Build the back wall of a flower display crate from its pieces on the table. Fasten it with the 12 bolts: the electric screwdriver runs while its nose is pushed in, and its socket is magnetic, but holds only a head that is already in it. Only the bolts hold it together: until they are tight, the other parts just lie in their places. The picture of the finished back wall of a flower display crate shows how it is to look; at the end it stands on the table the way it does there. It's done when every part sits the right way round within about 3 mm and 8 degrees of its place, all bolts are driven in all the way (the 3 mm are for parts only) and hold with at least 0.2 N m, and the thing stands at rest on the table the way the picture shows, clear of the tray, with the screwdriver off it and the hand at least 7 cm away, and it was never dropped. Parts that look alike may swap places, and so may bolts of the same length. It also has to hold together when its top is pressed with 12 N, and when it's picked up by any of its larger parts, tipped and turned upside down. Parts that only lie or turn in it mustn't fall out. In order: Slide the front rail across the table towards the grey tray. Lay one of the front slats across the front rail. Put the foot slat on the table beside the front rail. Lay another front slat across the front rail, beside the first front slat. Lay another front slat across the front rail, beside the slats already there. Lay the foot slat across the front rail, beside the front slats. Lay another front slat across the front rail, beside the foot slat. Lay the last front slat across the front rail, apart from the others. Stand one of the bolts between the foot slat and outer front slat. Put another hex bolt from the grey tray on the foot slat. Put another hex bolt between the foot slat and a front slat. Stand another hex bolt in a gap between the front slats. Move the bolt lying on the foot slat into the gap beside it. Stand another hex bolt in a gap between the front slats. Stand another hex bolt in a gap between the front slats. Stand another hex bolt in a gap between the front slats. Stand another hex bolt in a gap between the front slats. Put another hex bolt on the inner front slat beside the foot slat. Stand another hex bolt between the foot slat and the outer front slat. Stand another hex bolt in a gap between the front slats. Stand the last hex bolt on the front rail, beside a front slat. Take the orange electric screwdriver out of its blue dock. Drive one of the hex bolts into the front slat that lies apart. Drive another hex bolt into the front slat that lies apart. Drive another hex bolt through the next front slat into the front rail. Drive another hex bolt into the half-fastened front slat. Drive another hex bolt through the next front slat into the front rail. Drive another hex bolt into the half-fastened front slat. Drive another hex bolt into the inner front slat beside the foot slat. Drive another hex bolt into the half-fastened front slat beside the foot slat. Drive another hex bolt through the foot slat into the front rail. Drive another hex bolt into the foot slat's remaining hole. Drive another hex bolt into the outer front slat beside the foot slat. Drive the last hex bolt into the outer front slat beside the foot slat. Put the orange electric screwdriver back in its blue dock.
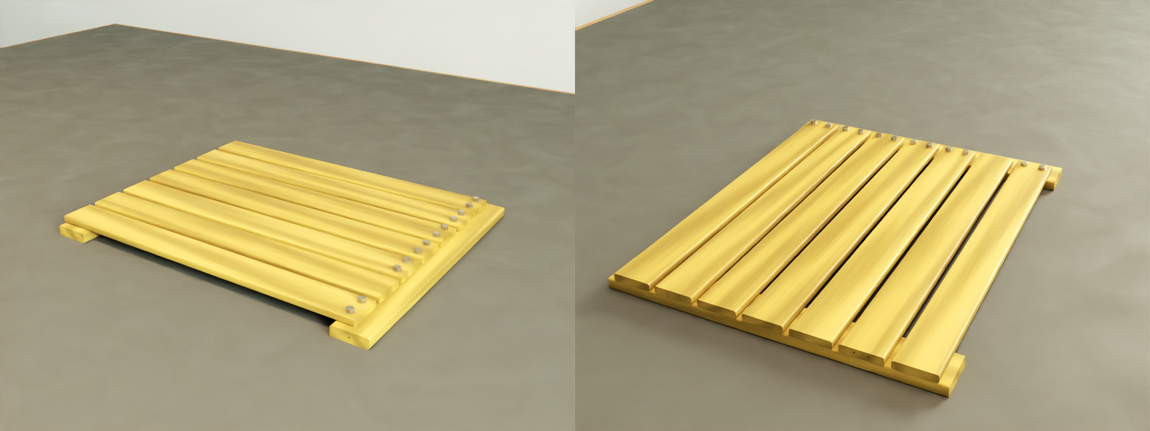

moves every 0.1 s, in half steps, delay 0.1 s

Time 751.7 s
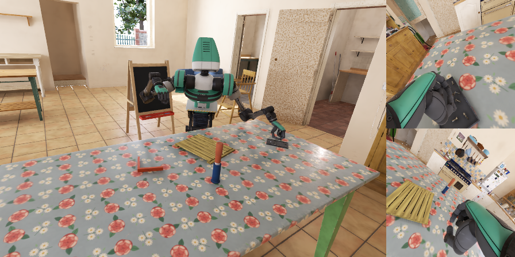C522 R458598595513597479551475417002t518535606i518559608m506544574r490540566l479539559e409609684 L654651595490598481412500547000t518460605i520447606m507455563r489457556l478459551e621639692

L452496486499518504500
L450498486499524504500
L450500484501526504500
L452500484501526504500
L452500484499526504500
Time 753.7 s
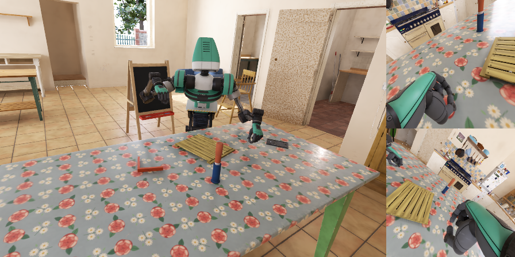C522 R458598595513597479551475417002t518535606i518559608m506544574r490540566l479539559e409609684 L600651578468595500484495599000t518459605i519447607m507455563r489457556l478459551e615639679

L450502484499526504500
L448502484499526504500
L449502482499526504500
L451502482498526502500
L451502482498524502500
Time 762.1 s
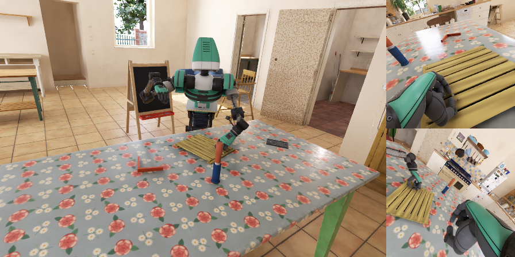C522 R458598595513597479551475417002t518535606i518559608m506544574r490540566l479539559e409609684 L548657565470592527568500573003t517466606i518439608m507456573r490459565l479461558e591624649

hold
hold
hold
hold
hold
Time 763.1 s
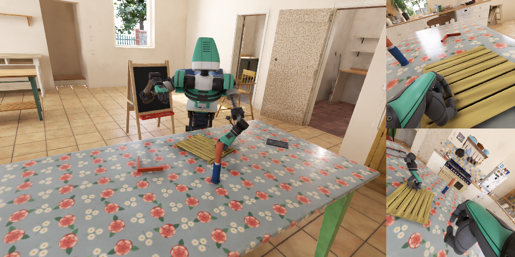C522 R458598595513597479551475417002t518535606i518559608m506544574r490540566l479539559e409609684 L548657565470592527568500573003t517466606i518440608m507456573r490459565l479461558e591624649

hold
hold
Lt500501501
hold
hold
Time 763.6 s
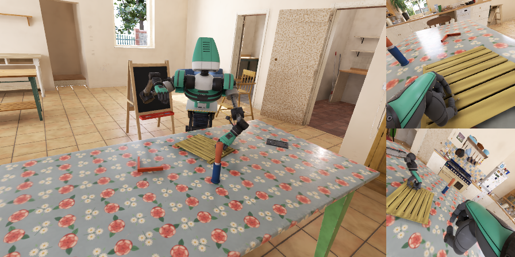C522 R458598595513597479551475417002t518535606i518559608m506544574r490540566l479539559e409609684 L548657565470592527568500573003t518466606i518440608m507456573r490459565l479461558e591624649

hold
hold
hold
hold
hold
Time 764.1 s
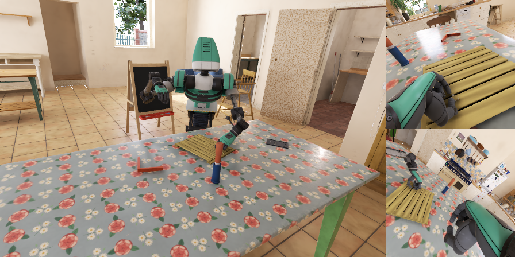C522 R458598595513597479551475417002t518535606i518559608m506544574r490540566l479539559e409609684 L548657565470592527568500573003t518466606i518440608m507456573r490459565l479461558e591624649

hold
hold
hold
hold
L498500502
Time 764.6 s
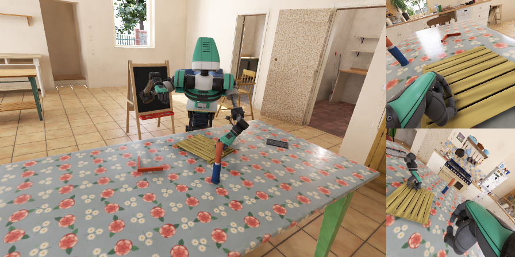C522 R458598595513597479551475417002t518535606i518559608m506544574r490540566l479539559e409609684 L548657565470592527568500573003t518466606i518440608m507456573r490459565l479461558e591624649

L498496502
L500490500
L502480500
L511472504500496498500t500498499i500501500m500500501l500500501
L526470509499490496500t500496498i500504499m500500499r500500499l500499500
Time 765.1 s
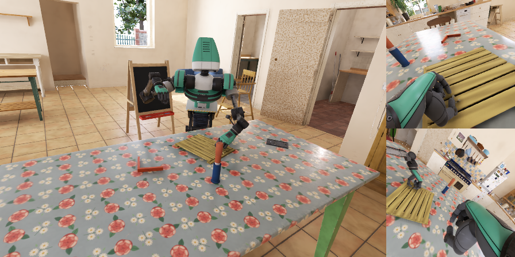C522 R458598595513597479551475417002t518535606i518559608m506544574r490540566l479539559e409609684 L548655565470592527568500573004t518467607i518440608m507456573r490459565l479461558e591624649

L546476515501484494500t501494497i501506498m500500497r500500497l501500497
L566484521501478494500t500500501i500499500m500500501r500500501l500500501
L581494528500472492500t500502501
L594500529500468490500r500500502l500500502
L598502530499466488500
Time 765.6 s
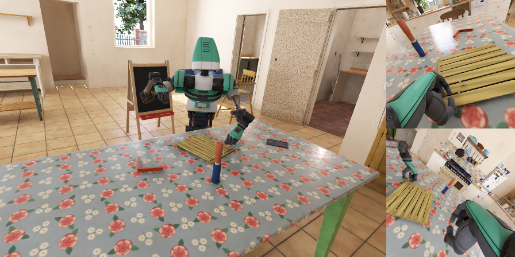C522 R458598595513597479551475417002t518535606i518559608m506544574r490540566l479539559e409609684 L565650570472594521552497586001t518465606i518441607m507457574r490459566l479461559e601629657

L597502533499466488500
L597502533499466488500
L601502532499466488500
L602502530501466487500
L600502530501466487500
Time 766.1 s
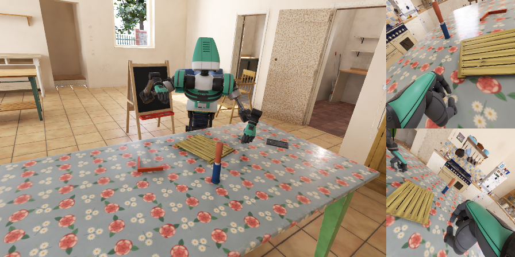C522 R458598595513597479551475417002t518535606i518559608m506544574r490540566l479539559e409609684 L592651578477597511521494598002t518465606i518441608m507456574r490459566l479461559e615634672

L598502528499466488500
L598502528499466488500
L598500530499466488500
L598500530501466487500
L596500531501464487500
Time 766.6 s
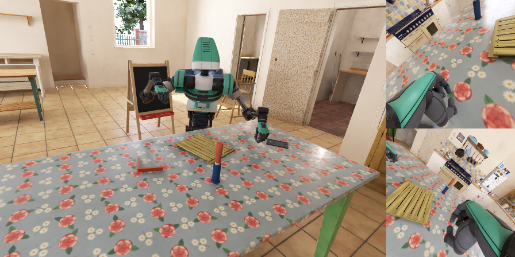C522 R458598595513597479551475417002t518535606i518559608m506544574r490540566l479539559e409609684 L619651586485599504488494599002t518465606i518441608m507456574r490459566l479461559e624634685

L594502529499464488500
L594502529499466488500
L592502530499466488500
L586502529499468488500
L576504523499472488500
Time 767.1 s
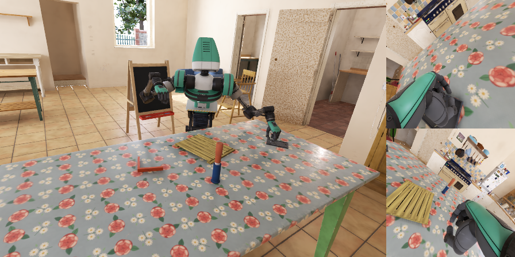C522 R458598595513597479551475417002t518535606i518559608m506544574r490540566l479539559e409609684 L644652594495600500456497590002t518465606i518441608m507456574r490459566l479461559e629633694

L561504516500480492500
L539502510501486494500
L522500506501492496500
hold
hold
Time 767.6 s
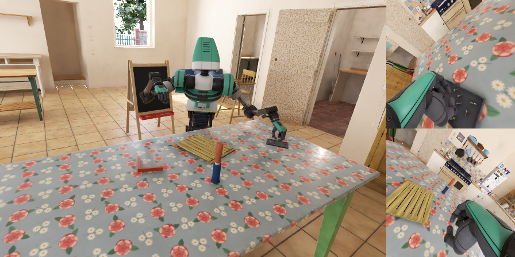C522 R458598595513597479551475417002t518535606i518559608m506544574r490540566l479539559e409609684 L656653597501600500444500583002t518465606i518441608m507456574r490459566l479461559e630633696

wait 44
L498502500
L495508497
L490518492
L486524491
L486526493
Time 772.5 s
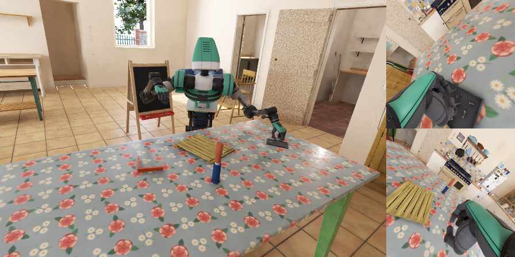C522 R458598595513597479551475417002t518535606i518559608m506544574r490540566l479539559e409609684 L655654596501600500444500583002t518465606i518441608m507456574r490459566l479461559e630633696

L493524495498500500500
L498518500
L500514502
hold
L500502500
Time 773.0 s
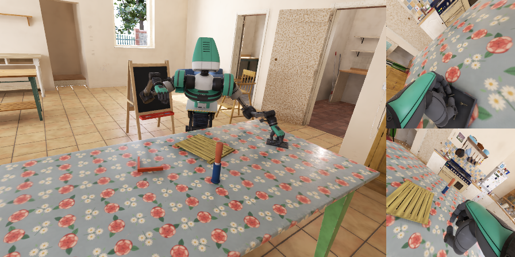C522 R458598595513597479551475417002t518535606i518559608m506544574r490540566l479539559e409609684 L654660595500600500444501583002t518465606i518441608m507456574r490459566l479461559e628635696

hold
hold
hold
Li500500501
hold
hold
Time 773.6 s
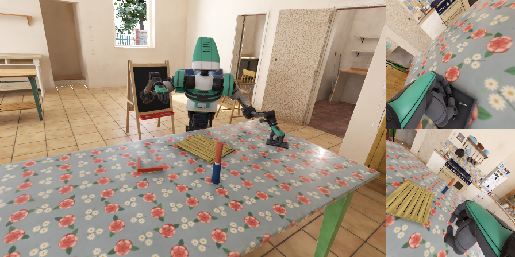C522 R458598595513597479551475417002t518535606i518559608m506544574r490540566l479539559e409609684 L654660595501600500444501583002t518465606i518441608m507456574r490459566l479461559e628635697

hold
L500502500
Li500501500
Lt500499499i500502499
Lt500496498i500504498m500500498r500500499l500500499
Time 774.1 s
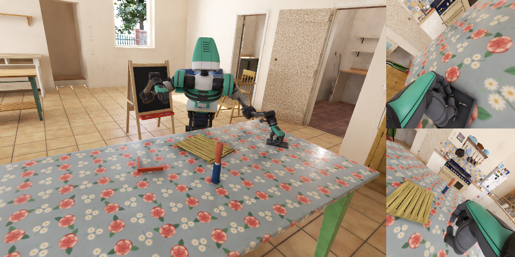C522 R458598595513597479551475417002t518535606i518559608m506544574r490540566l479539559e409609684 L653660595501600499444501583001t518466606i519442608m507456574r490459566l479461559e628635697

Lt501494498i501505498m500500497r500500497l500500497
Li501504498m500500497l501500497
Lt500496499i500503499m500500497r500500497
Lt500497499i500503499m500500497r500500497l501499498
Lt500496498m500500497l500500498
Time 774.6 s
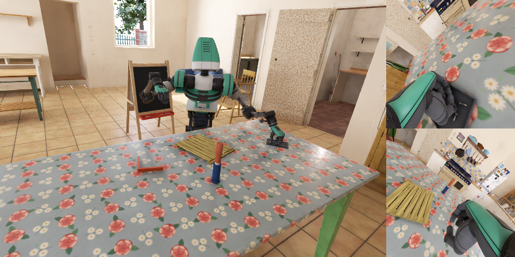C522 R458598595513597479551475417002t518535606i518559608m506544574r490540566l479539559e409609684 L653661595501600500444501583000t518461605i519446606m507456570r490459562l480461556e628635697

Li500503499m500500497r500500497l500500498
L500502500i500503499m500500497l500500498
Lt500495497m500500497r500499497l500500498
Lm500500497l500499498
Lr500499498
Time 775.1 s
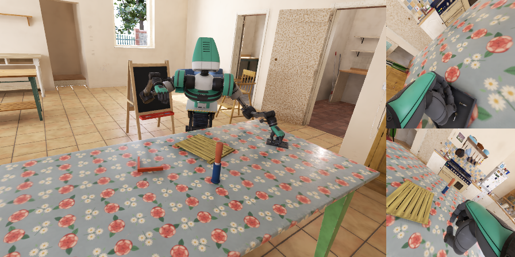C522 R458598595513597479551475417002t518535606i518559608m506544574r490540566l479539559e409609684 L654661595501600500444501583000t518461605i519447606m507456565r490459558l479461553e628635697

Lm500499498r500499498l500499499
Ll500499499
Lr500499499
Ll500499499
hold
Li500503500r499499499e484512493
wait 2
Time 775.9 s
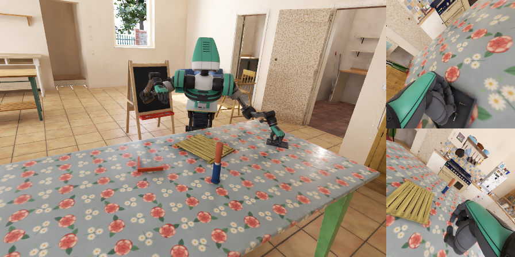C522 R458598595513597479551475417002t518535606i518559608m506544574r490540566l479539559e409609684 L654661595501600500444501583000t518461605i519447606m507455563r490457556l479458551e627636696

Li501504499
Lt501495498i501504498
hold
hold
Li500505498
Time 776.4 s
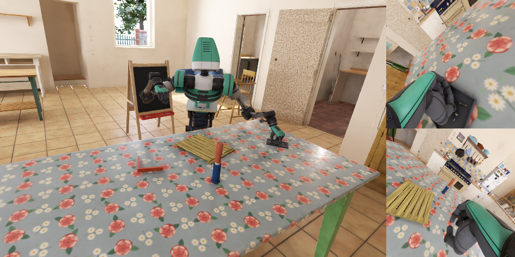C522 R458598595513597479551475417002t518535606i518559608m506544574r490540566l479539559e409609684 L653660595501600499444501583000t518460605i519447607m507455563r489457556l478458550e626637696

L500500502
L500498502
L500490502
L500482500
L493474497
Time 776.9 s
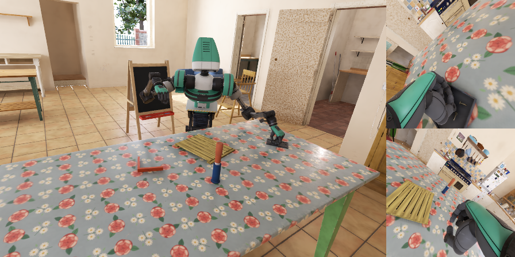C522 R458598595513597479551475417002t518535606i518559608m506544574r490540566l479539559e409609684 L653660595500600500444501583000t518460606i519447607m507455563r489457556l478458550e626636696

L485468495
L476468491
L469470488
L462474485500502502500
L456478483500506500500
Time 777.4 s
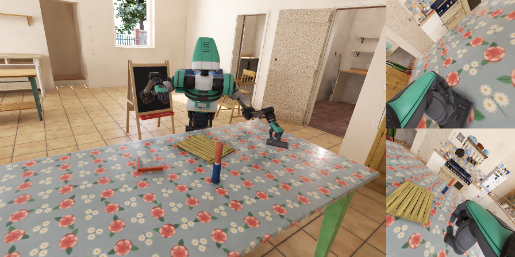C522 R458598595513597479551475417002t518535606i518559608m506544574r490540566l479539559e409609684 L649652593501600500444501583000t518460606i519447607m507455563r489457556l478458550e626635692

L449488480500510500500
L444494479500514500500
L442498477500520500500
L442500475500524500500
L444500475500524500500
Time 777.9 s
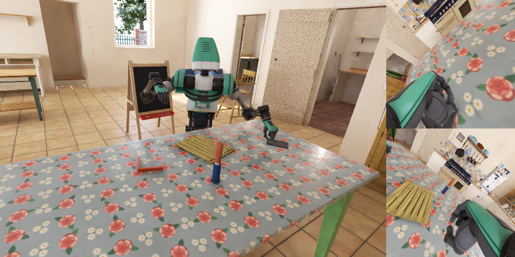C522 R458598595513597479551475417002t518535606i518559608m506544574r490540566l479539559e409609684 L635649588501600500453501588000t518460606i519447607m507455563r489457556l478458550e624635687

L442500475500524498500
L440502476500524498500
L440502478500524500500
L440502478500524500500
L440502478500524500500
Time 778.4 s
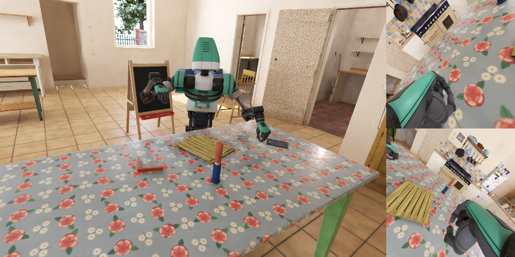C522 R458598595513597479551475417002t518535606i518559608m506544574r490540566l479539559e409609684 L619650581502600500474501597000t518460606i519447607m507455563r489457556l478458550e622635682

L441502480500524500500
L443498479498524498500
L443500479498524498500
L442502477500524500500
L442500475500524500500
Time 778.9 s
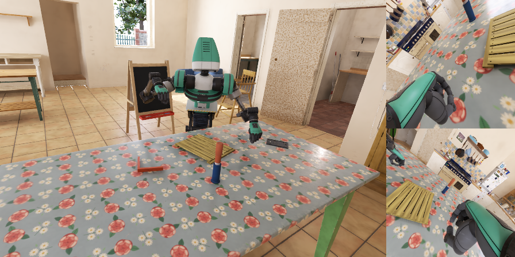C522 R458598595513597479551475417002t518535606i518559608m506544574r490540566l479539559e409609684 L605650576503600499494501600000t518460606i519447607m507455563r489457556l478458550e618635676

L441498474500524500500
L442498475500524500500
L442500475498522498500
L440500476498522498500
L440500478500524500500
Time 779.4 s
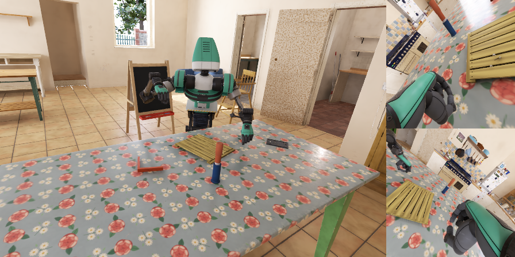C522 R458598595513597479551475417002t518535606i518559608m506544574r490540566l479539559e409609684 L589650569504600499516500599000t518460606i519447607m507455563r489457556l478458550e612633668

L440500478500524500500i501505497
L442502477500524500500
L442500477500524498500
L438500478498524498500
L440500478498524500500
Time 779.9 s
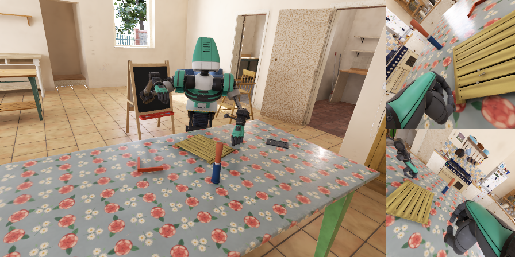C522 R458598595513597479551475417002t518535606i518559608m506544574r490540566l479539559e409609684 L572651562505600498540500592000t518460606i519447607m507455563r489457556l478458550e605630660

L442502477500524500500
L440502478500524500500
L443502479498522498500
L449500482498520498500
L456500485500518500500
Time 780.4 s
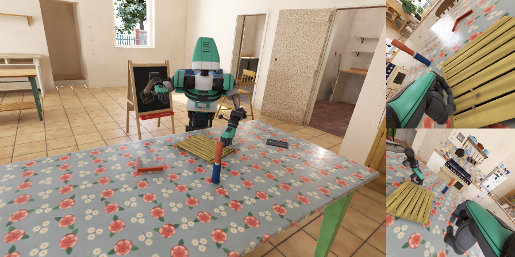C522 R458598595513597479551475417002t518535606i518559608m506544574r490540566l479539559e409609684 L557652556505600497557500582000t518460606i519447607m507455563r489457556l478458550e596625652

L467500489500514500500
L480500492498508500500
L489498496498504500500
hold
hold
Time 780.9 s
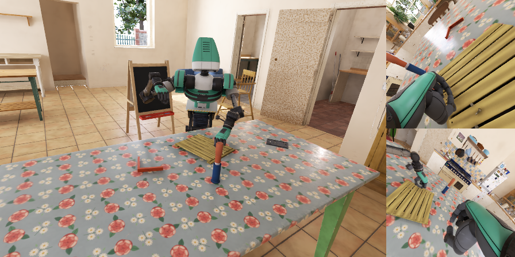C522 R458598595513597479551475417002t518535606i518559608m506544574r490540566l479539559e409609684 L548652553505600496567500574000t518460606i519447607m507455563r489457556l478458550e590622648

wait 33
L500500502
L500504502
L498508502t501495498
L495512505
L491516506
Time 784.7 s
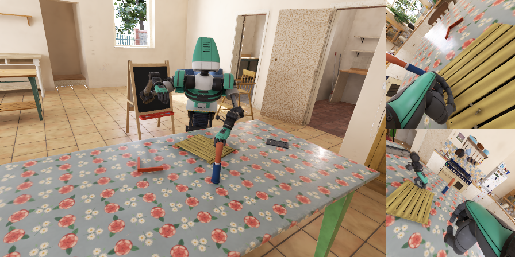C522 R458598595513597479551475417002t518535606i518559608m506544574r490540566l479539559e409609684 L548653553505600495568500574000t518460606i519447607m507455563r489457556l478458550e590622648

L493518506i501505496
L495516503
L496510501
L500506500t500497498i501504497
L500502500t500499499i500501499
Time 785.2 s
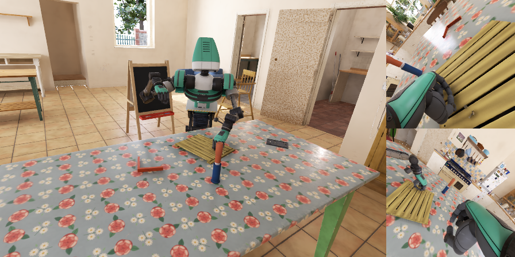C522 R458598595513597479551475417002t518535606i518559608m506544574r490540566l479539559e409609684 L546657554505600496568500574000t518460606i519447607m507455563r489457556l478458550e590624649

Lt500501500i500499500
Lt500502500
Lt500503500i500498500
Li500496500m500501503r500502502l500501502
Lm500501507r500501504l500501503
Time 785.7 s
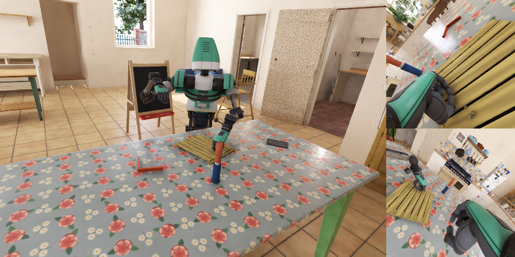C522 R458598595513597479551475417002t518535606i518559608m506544574r490540566l479539559e409609684 L546657554505600495568500574000t518462606i519446607m507455563r489457556l478458550e590624649

Li499498501m500502507r500502507l501502506
Lt499503501i499497501m499500506l500501504
Lm499500505r500500504
Lm500499503r500500502l500500502
Lm500500502r500500503l501501503
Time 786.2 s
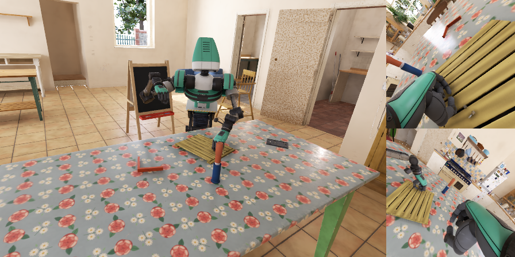C522 R458598595513597479551475417002t518535606i518559608m506544574r490540566l479539559e409609684 L546657554505600495568500574001t517465606i518441608m506457572r490459563l478460556e590624649

Lt500501500
Lm500500501
Ll500500501
hold
hold
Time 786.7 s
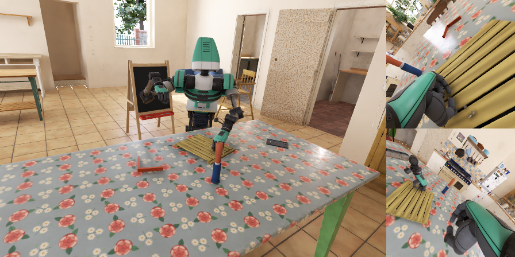C522 R458598595513597479551475417002t518535606i518559608m506544574r490540566l479539559e409609684 L546657554505600495568500574003t517466607i518440608m506457574r490459566l479461559e590624649

hold
hold
hold
hold
hold
L500496500
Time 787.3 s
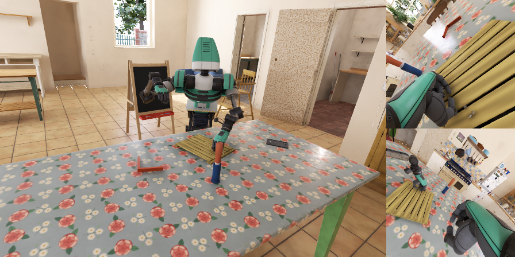C522 R458598595513597479551475417002t518535606i518559608m506544574r490540566l479539559e409609684 L546657554505600495568500574003t517466607i518440608m506457574r490459566l479461560e590624649

L500494500
L502488502
L503480504
L511472506
L522468510t500499500i500501500
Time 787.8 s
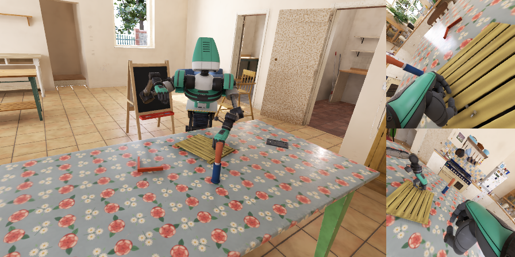C522 R458598595513597479551475417002t518535606i518559608m506544574r490540566l479539559e409609684 L546654554505600495568500574003t517466607i518440608m506457574r490459566l479461560e590624649

L539470518
L550472526
L557478527
L554484525
L541492522
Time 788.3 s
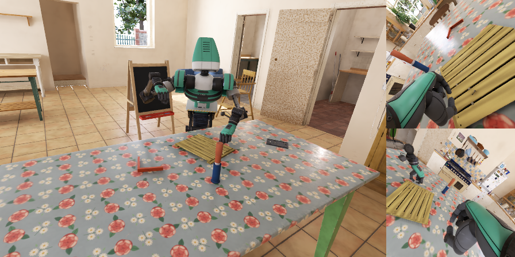C522 R458598595513597479551475417002t518535606i518559608m506544574r490540566l479539559e409609684 L558647560505600495567500574002t517465607i518441608m506457574r490459566l479461560e598625652

L528494515
L514498507
hold
L500500500
hold
L500498500
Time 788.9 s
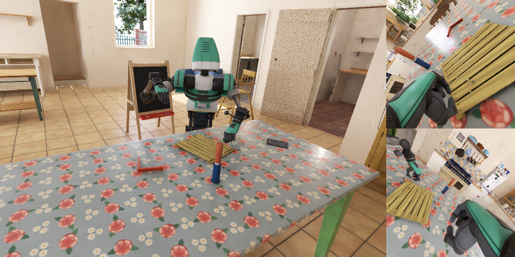C522 R458598595513597479551475417002t518535606i518559608m506544574r490540566l479539559e409609684 L563646563505600495568500574002t517465607i518441608m506457574r490459566l479461560e603626655

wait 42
L498500500
L494502501502498502500
L491504504505494505500
L483508508506490511500
L474512512509486514500
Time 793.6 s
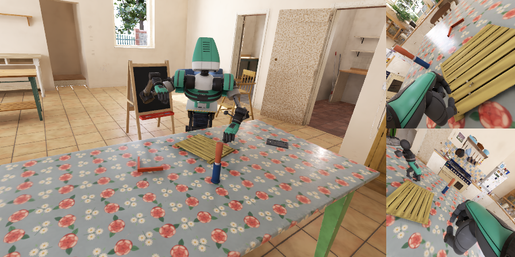C522 R458598595513597479551475417002t518535606i518559608m506544574r490540566l479539559e409609684 L562646563504600497566500575002t517465607i518441608m506457574r490459566l479461560e602627655

L467516517512480520500
L463518520515478521500
L467518519514480519500
L470512514512484516500
L480508510508488511500
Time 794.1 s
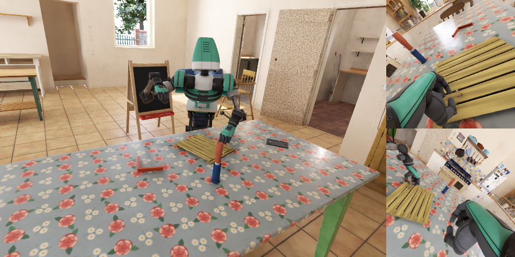C522 R458598595513597479551475417002t518535606i518559608m506544574r490540566l479539559e409609684 L553651567486599508552501585002t517465607i518441608m506457574r490459566l479461560e598631658

L487504507506492507500
hold
hold
L500500500
hold
L500500500
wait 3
L500502500
L500506500
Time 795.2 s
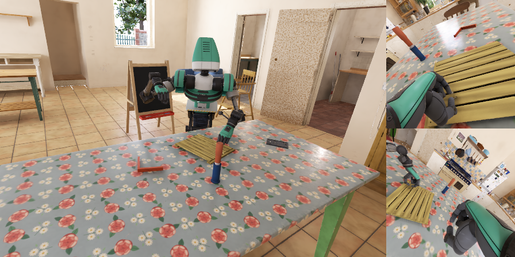C522 R458598595513597479551475417002t518535606i518559608m506544574r490540566l479539559e409609684 L550652569480597511547500588002t517465607i518441608m506457574r490459566l479461560e597633659

L500512502
L500516502
L502516500
L500514498
L500512498
